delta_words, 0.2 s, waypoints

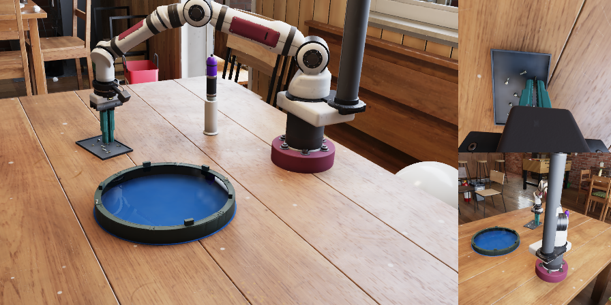R -328 570 1349, -4 100 5, 73 -1 68, 6. Camera 585, 1 41 91, 100 -3 0

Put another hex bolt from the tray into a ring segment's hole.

R right 2 up 7 near 1 tipright 1 close 6
